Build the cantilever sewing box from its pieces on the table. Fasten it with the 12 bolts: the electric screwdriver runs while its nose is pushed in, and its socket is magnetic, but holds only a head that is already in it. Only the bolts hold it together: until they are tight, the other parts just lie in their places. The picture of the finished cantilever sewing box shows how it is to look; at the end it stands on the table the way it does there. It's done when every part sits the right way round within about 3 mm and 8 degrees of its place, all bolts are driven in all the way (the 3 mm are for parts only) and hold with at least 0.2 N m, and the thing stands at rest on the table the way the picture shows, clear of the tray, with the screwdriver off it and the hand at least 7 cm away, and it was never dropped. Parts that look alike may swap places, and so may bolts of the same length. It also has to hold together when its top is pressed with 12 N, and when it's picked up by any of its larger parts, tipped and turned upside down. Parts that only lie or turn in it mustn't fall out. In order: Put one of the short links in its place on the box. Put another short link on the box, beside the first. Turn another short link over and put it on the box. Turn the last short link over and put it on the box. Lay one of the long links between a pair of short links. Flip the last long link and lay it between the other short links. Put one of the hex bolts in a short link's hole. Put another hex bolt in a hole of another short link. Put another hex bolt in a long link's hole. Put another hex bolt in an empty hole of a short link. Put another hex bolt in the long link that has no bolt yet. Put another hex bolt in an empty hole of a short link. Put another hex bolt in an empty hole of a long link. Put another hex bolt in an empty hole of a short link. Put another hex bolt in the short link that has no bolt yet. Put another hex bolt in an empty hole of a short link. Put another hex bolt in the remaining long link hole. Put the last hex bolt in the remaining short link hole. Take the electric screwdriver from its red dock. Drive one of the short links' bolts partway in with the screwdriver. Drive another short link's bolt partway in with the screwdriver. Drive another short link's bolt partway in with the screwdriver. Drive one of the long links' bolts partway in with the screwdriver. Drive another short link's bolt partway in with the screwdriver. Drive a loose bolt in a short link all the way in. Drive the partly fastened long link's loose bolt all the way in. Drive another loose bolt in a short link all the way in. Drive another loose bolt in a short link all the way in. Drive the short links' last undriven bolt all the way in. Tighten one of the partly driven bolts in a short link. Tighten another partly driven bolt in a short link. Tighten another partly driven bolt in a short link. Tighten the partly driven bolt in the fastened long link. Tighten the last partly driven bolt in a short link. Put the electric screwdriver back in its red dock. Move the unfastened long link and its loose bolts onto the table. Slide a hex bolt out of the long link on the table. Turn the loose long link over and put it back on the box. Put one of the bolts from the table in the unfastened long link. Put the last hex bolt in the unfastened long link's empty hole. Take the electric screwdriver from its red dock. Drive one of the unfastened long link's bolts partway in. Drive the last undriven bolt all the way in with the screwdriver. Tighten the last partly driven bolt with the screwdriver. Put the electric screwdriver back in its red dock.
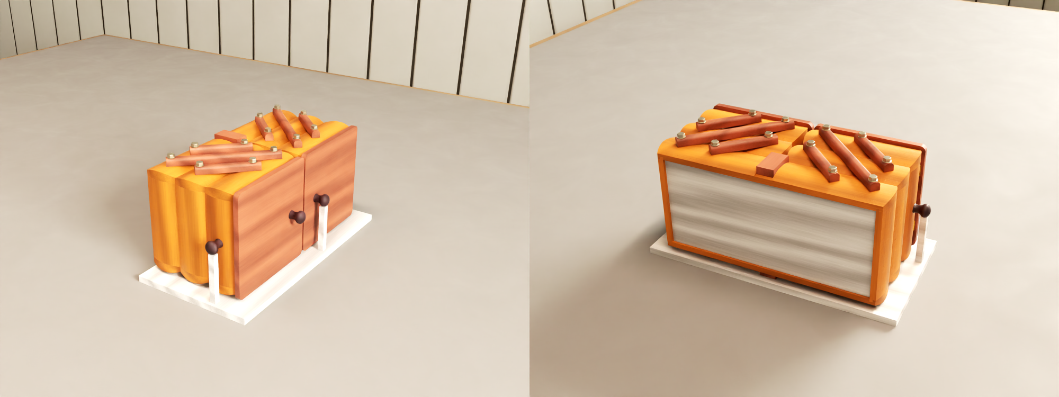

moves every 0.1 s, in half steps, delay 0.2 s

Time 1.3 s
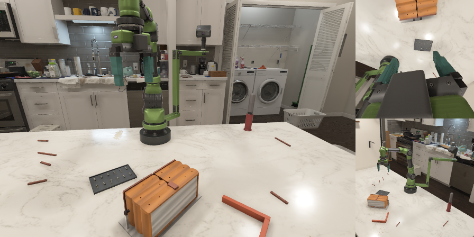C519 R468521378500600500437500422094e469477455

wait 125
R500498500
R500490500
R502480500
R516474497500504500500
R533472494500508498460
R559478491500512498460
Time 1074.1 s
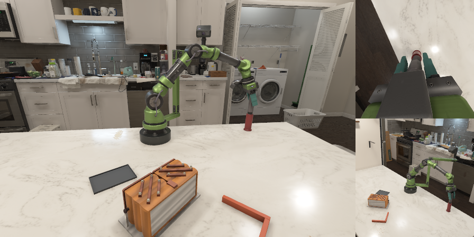C519 R611567499535594496492499400042e519495481

R500500500500500500460
R500498500500500500461
hold
hold
hold
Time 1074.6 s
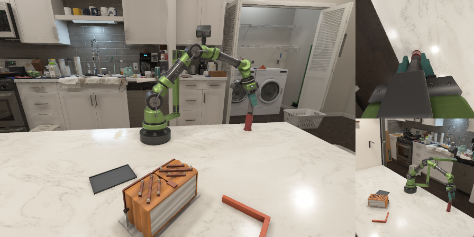C519 R611567499535594496492499400033e518495481

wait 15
R500486500
R500466500
R500450502
R500444502
R500440502
R500436502
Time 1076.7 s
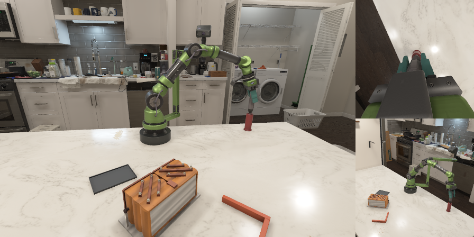C519 R611559499535594496492499400033e517494481

R500434502
R498434502
R495440485
R490448459
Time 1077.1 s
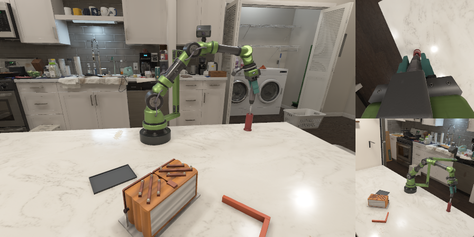C519 R611547499535594496492499400033e517493481

R481456430
R472468414
R468476404
R466482403
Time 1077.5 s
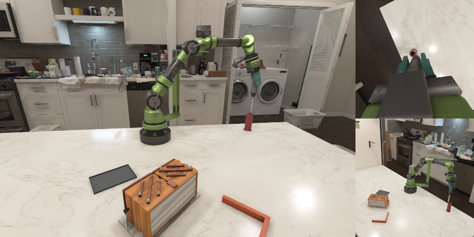C519 R608535489535594496493499400033e511488475

R466486403
R462488405
R460488406500500502500
R460488404
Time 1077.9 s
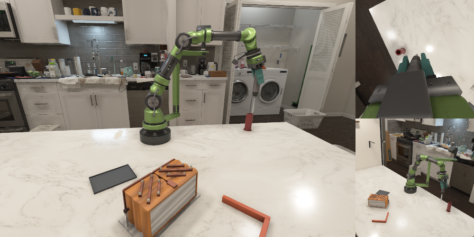C519 R602532470535594497493499400033e504484469

R456488406
R451486409
R451490411
R451494411
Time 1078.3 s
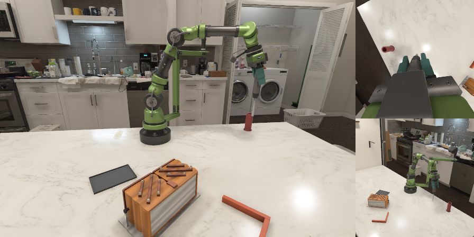C519 R591529447534594497493499400033e494480463

R449494412
R443494413
R439494414
R440494416
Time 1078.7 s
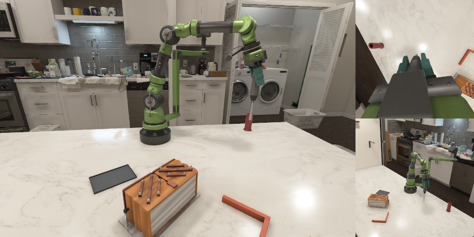C519 R580528427534594497493499400033e489479460

R438494418
R436496420
R437496422
R436496420
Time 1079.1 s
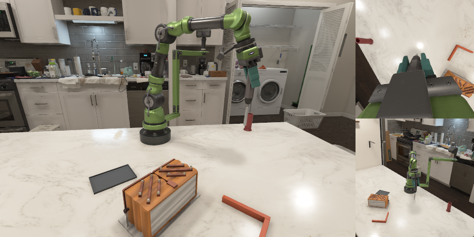C519 R568527411534594497493499400033e486478458

R434498421
R431500425
R430498428
R428498428
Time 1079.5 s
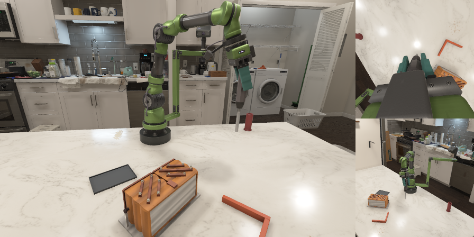C519 R552527392534594497493499400033e484479453

R426502430
R424502433
R423504435502500502500
R421508435
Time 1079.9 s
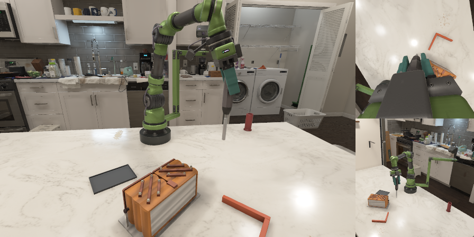C519 R536527376534594497493499400033e484480447

R426512441
R434514451
R451516466
R472520481
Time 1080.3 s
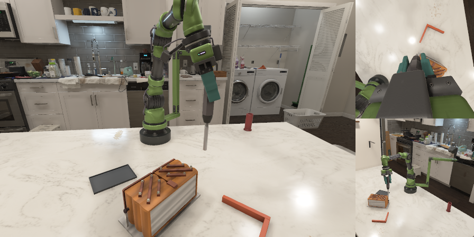C519 R521529364534594498493500400033e483482440

R488518492
R496514499
R500508502
hold
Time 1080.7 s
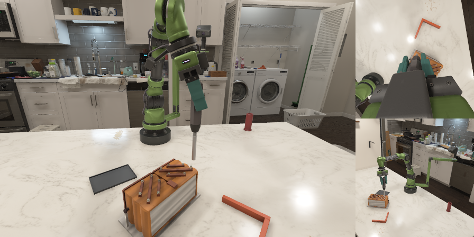C519 R514533359534594498493500400033e482484437

hold
hold
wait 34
R487498498500508500500
R471498495500518500500
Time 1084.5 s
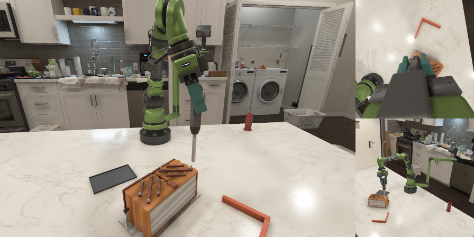C519 R514534359534594498493500400033e482484437

R448498493500526500500
R427500491500532500500
R423498490498534498500
R431498492500530500500
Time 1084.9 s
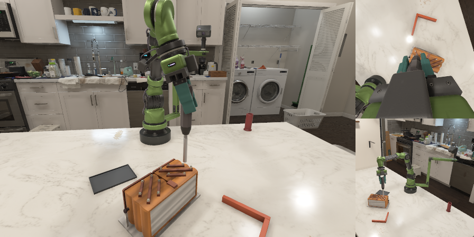C519 R506534358533594493478500402033e480482439

R448496495500524500500
R467496498500520500500
R484498499500512500500
hold
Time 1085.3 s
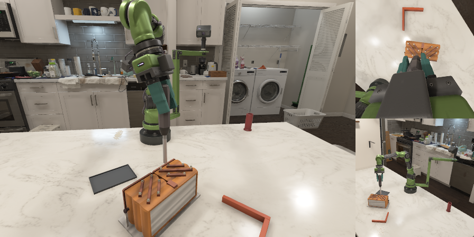C519 R493534356532594485458500409033e477481442

hold
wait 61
R498500500500508500500
R496504499500520500500
R494506499500528500500
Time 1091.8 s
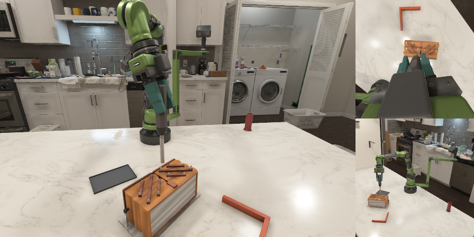C519 R491534356531594484455500411033e476480443

R492508499500532500500
R492508499500528500500
R494506501500518500500
R498502500500508500500
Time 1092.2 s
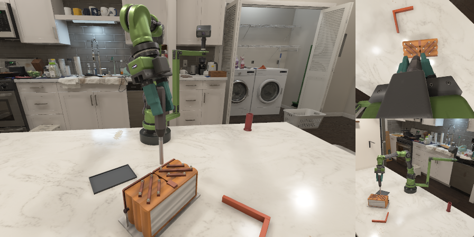C519 R490536356527594478436500423033e476479447

R500502500
R500504500
hold
hold
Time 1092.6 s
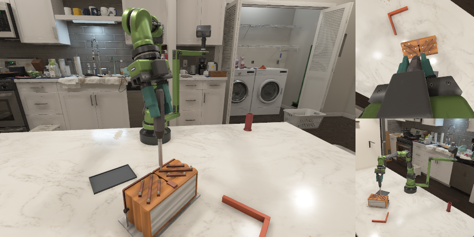C519 R489537356526594476432500427033e476479447

R500500500
hold
hold
hold
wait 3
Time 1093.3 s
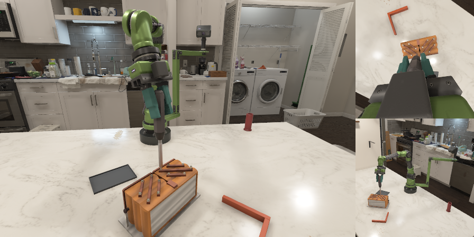C519 R490538356526594477432500427033e476479447

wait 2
R500500500
R500504502
R500508502
R500510502
R500514500
R500514500
